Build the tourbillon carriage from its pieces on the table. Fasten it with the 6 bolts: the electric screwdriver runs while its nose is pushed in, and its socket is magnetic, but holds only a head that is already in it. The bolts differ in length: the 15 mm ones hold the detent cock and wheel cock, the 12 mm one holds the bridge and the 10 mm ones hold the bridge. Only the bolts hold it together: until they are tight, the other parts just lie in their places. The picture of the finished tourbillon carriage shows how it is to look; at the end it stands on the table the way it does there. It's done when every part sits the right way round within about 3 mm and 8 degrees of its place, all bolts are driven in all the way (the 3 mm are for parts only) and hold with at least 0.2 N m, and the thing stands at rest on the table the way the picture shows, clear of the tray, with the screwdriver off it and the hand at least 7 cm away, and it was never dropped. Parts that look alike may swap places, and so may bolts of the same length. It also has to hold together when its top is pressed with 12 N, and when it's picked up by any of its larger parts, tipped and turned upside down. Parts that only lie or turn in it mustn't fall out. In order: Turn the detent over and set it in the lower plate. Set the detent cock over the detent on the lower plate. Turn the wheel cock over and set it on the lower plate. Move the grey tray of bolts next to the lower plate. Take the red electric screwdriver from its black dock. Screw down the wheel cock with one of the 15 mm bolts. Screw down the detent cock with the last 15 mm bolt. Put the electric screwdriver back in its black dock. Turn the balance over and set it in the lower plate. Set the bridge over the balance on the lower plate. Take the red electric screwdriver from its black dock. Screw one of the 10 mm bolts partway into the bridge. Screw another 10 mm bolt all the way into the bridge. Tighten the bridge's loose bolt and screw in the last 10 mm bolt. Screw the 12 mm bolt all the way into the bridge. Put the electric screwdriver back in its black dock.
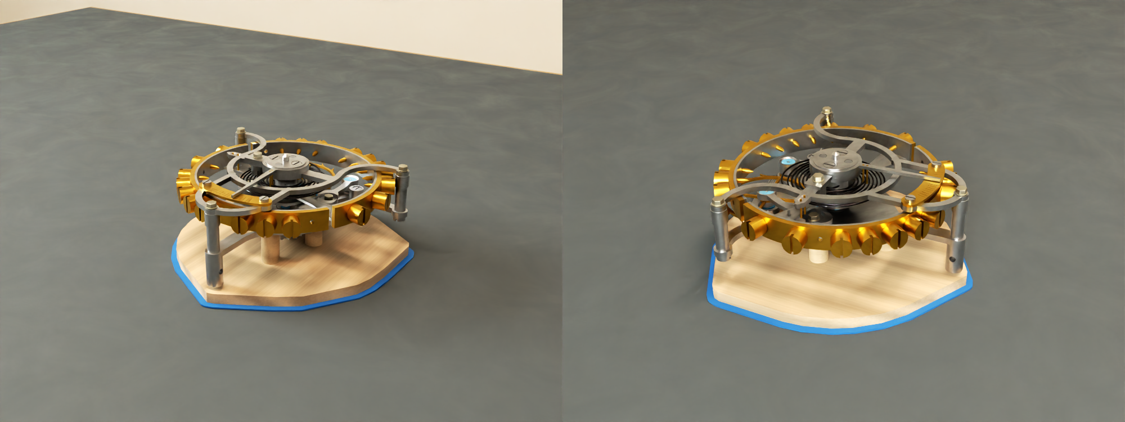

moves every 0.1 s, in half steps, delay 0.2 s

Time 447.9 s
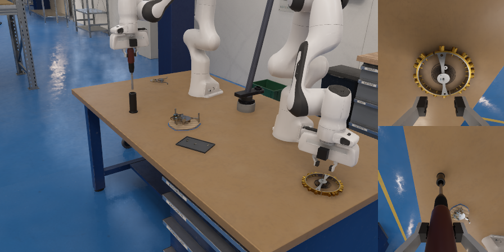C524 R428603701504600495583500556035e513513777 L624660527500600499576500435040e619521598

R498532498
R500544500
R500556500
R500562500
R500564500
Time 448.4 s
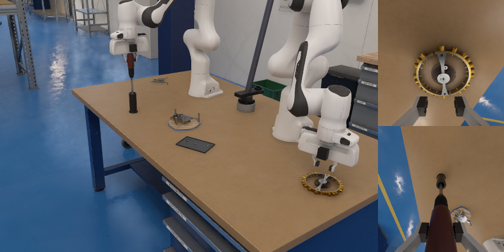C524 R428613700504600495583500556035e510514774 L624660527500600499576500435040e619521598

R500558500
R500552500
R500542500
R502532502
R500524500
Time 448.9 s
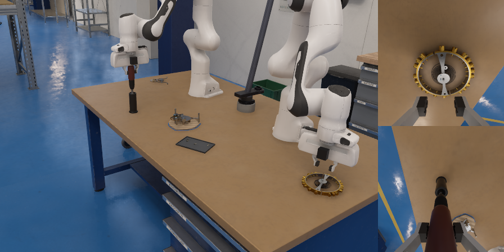C524 R428628700504600495583500556035e504516768 L624660527500600499576500435040e619521598

R500518500
R500514500
R500510500
R500508500
R500504500
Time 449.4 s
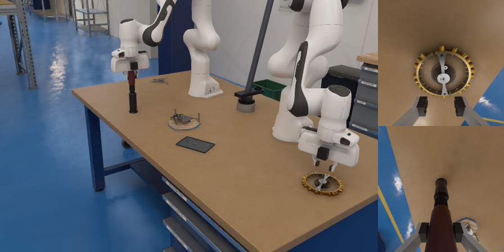C524 R428632700503600495583500556035e502516766 L624660527500600499576500435040e619521598

R500502500500500500519
hold
hold
hold
R500500500
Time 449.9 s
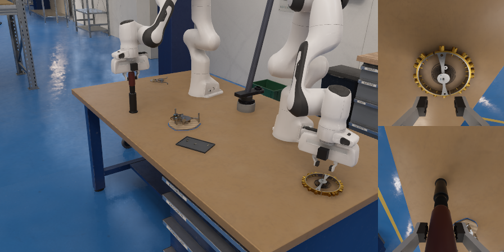C524 R428633700504600495583499556053e501517766 L624660527500600499576500435040e619521598

hold
hold
hold
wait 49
L502514498502498498500
L503532495504494497500
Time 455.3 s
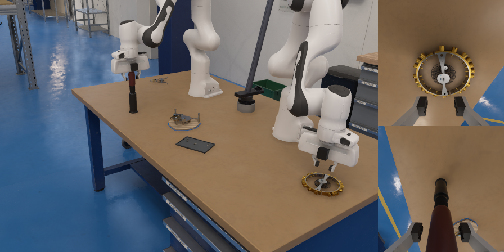C524 R428633700504600495583499556054e501517766 L624660527500600499576500435040e619521598

L503542495504492497500
L503538495502492498500
L504534497501494496500
L502532500503496495500
L500524500
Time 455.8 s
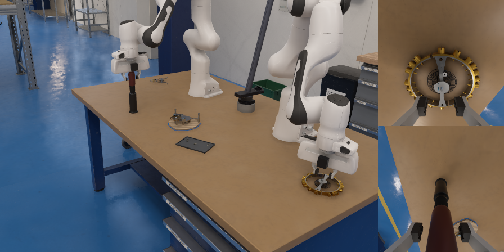C524 R428633700504600495583499556054e501517766 L625669526503600502580499440040e618526589

L500516500500498500500
L502510500
L500510500
L500508502
L500506500500500500460
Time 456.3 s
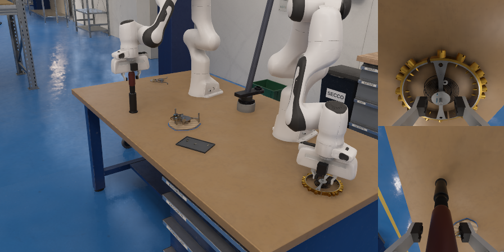C524 R428633700504600495583499556054e501517766 L625674526504600503581499441040e617528585

hold
L500502500
hold
hold
hold
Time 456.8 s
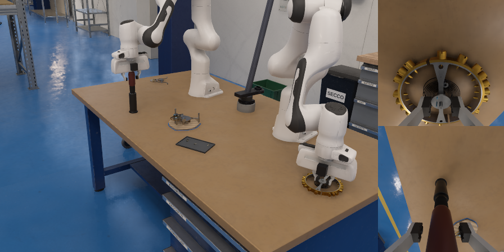C524 R428633700504600495583499556054e501517766 L625674526504600503581499441028e617529585

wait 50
R500492500 L500492500
R500478500 L500476502
R500454500 L496454503500504500500
R500432502 L486436511504508501500
R510426490498510500500 L466434525511518504500
R533446469497530496500 L441448542518530511500
R559472446495548493503 L420466559525542513500
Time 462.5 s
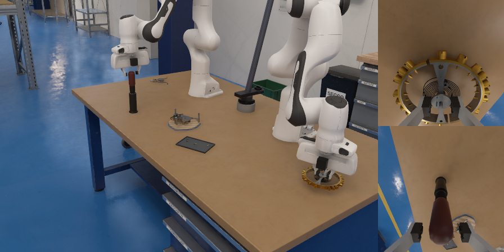C524 R428623700503600495583500555054e507515771 L623665528503600505579501438028e618522596

R572494431490562490500 L411476566528546517500
R579504423482568483495 L410476569529548521500
R581508423471570475500 L410478571527546523500
R577504426461568467486 L414476568525544526500
R574502428456562462500 L419478563523542526500
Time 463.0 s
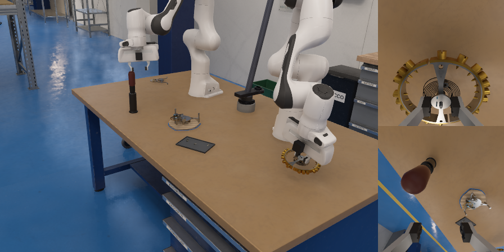C524 R442618687507599485599495515057e511514772 L605658542496597524552523418028e616518604

R568502432455554458493 L422478560521538526500
R566502434456548454500 L422480558521536526500
R563506437458544451494 L421482556520534529500
R565504436457540445500 L419482557520534531500
R569504435453536438500 L416480561519534535500
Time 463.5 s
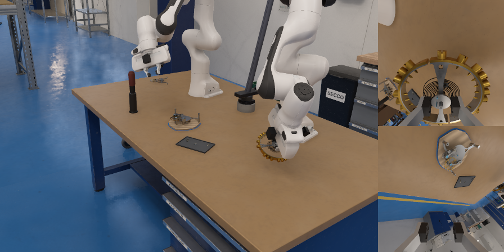C524 R463619667522578441582453468030e513514769 L582652559487587548508549413028e612517609

R569502435452534430493 L415476566520536537500
R568502434450528424500 L414474568520536541500
R566500434450522422494 L410474569521534543500
R565498436452514424500 L408474569521532545500
R557496440461508434500 L406476572519530547500
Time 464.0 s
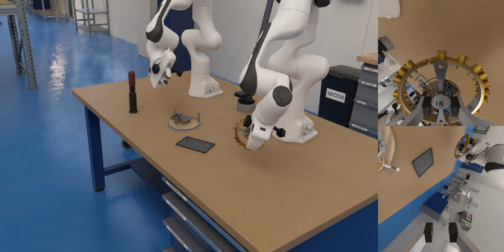C524 R481620650532530410528406479017e507517758 L561647576480572566464557426028e608518609

R544498444470502453500 L408476569518528549500
R531496451482500473500 L408476569518526549500e479514474
R519496460 L407478567518524551500
R511494471498500498503 L407478567518520551500
R504500487 L409476567517518554500
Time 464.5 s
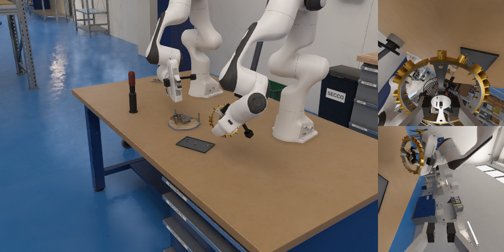C524 R494619635532492406484401503017e501524745 L537641594474551582425543450028e601521604

L410472569515516554500
R500500500500500500495 L412474570517514554500
L414476568517510554500
L417480563514508552500
L428484551512506542500
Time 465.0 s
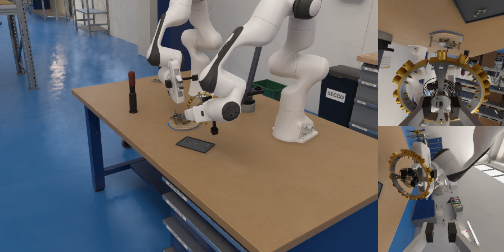C524 R495618632532491406483401504020e501524745 L516635609470529591407511466028e595525598

L447488539510502531500
L466490523506500519500
L484494511
hold
hold
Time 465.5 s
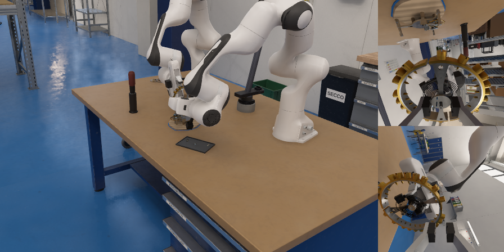C524 R495618632532491406483401504015e501524745 L500632621469510594406481471028e588532592

hold
L500498500502500502500
hold
hold
hold
hold
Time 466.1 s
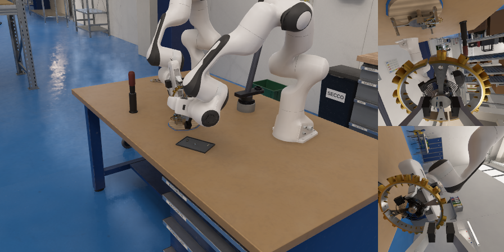C524 R494618632532491406483401504015e501524745 L500632622468509594406481470028e588533591

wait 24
R499500496498500500500
R503498483496500499500
R505496473494498499500
R508494470491498498500
R508496476493498497500
R507498482
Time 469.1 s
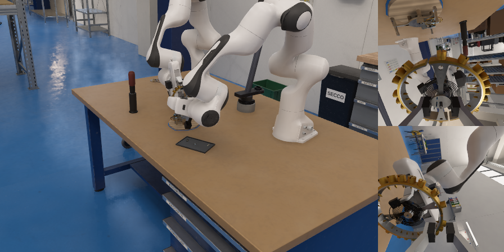C524 R495618628533487406483402508015e500526741 L500632622468509594406481470028e588533591

R504498487
R504498489
R505498493
R503498493
R501500496500500500485
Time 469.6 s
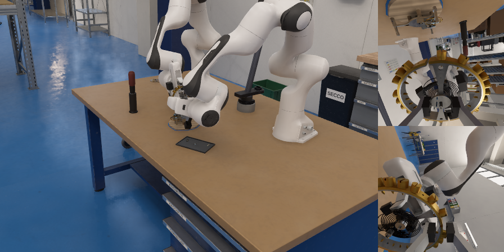C524 R497617624533485407482402509015e500528740 L500632622468509594406481470028e588533591

hold
R500500500
L500500500
hold
hold
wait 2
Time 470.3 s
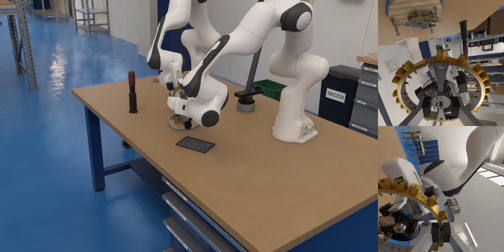C524 R497617624533485407482402509006e500528739 L500632622468509594406481470028e588533591

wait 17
L500500500500500500514
L500500500500500500510
hold
hold
hold
hold
hold
